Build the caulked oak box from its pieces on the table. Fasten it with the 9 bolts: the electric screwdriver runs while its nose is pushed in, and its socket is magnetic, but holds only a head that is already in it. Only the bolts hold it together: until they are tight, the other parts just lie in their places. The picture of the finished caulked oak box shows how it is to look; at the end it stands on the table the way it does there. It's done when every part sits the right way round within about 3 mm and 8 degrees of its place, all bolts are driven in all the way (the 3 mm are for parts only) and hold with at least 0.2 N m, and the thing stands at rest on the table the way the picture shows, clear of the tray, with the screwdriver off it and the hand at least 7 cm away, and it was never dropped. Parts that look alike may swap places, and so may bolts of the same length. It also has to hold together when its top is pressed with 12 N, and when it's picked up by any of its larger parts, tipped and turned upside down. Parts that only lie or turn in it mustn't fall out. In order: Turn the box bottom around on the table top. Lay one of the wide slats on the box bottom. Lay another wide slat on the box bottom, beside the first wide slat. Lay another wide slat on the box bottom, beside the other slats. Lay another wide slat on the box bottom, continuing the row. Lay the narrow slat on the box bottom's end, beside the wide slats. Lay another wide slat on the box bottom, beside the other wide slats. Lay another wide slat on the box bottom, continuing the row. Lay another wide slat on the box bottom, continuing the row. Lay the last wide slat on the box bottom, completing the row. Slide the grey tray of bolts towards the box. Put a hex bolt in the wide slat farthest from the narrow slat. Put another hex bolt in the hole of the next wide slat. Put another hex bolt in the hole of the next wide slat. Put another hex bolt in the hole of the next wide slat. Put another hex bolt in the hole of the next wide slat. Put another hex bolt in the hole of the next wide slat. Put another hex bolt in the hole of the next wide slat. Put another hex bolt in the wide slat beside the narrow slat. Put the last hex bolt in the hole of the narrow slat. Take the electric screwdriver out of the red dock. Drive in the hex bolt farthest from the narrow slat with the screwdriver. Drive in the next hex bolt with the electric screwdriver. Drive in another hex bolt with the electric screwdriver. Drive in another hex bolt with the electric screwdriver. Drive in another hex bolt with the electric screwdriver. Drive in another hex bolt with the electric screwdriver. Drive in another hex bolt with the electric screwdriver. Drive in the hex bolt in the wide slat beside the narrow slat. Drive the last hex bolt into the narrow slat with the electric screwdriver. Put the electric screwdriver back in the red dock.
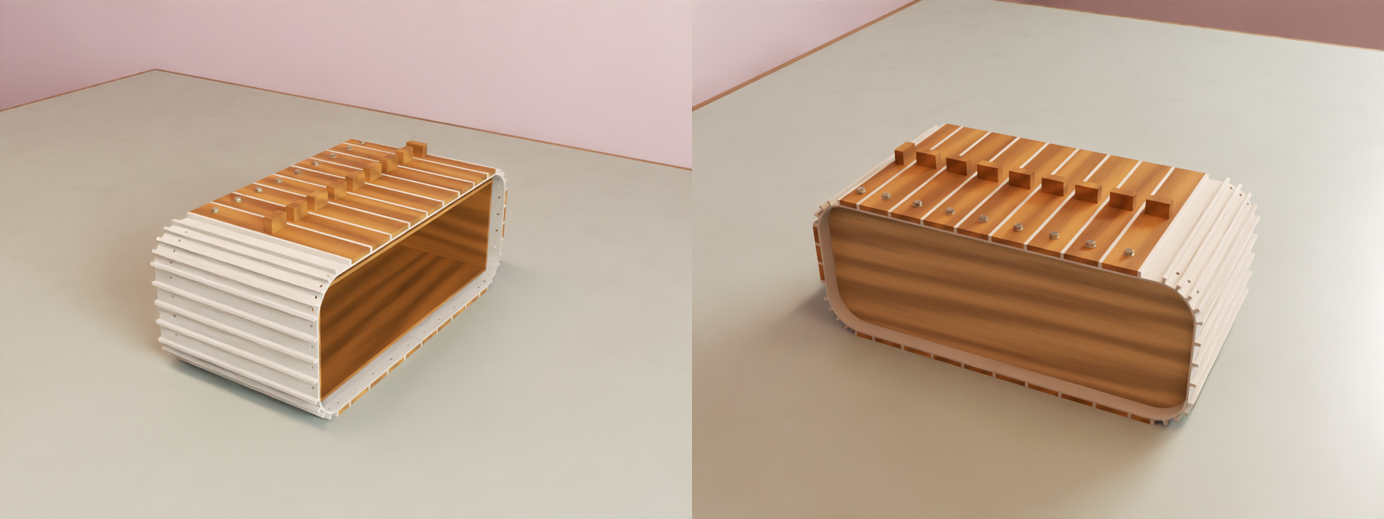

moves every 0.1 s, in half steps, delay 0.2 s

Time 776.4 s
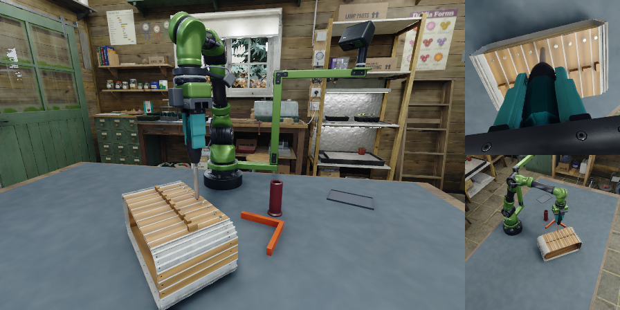C515 R478528365502600501554500416031e486465441

R500512500
hold
hold
hold
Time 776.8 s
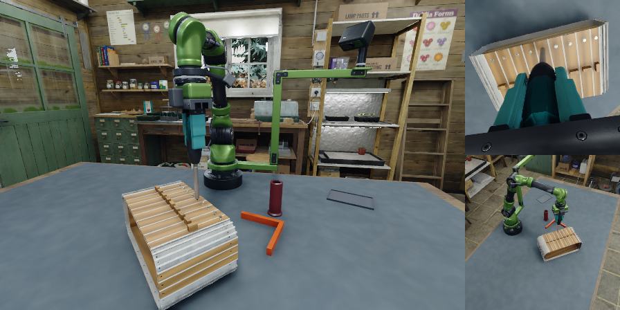C515 R478528365502600501554500416031e486465441

hold
R500512500
hold
hold
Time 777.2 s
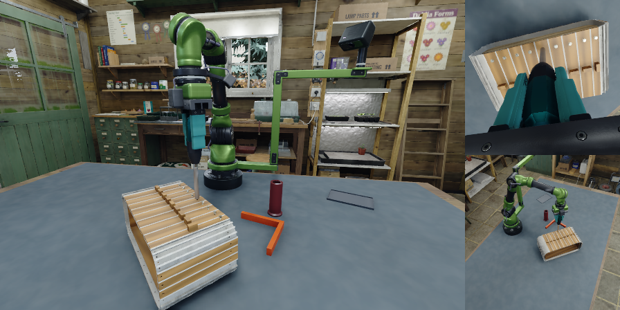C515 R478528365502600501554500416031e486465441

R500514500
hold
R500512500
hold
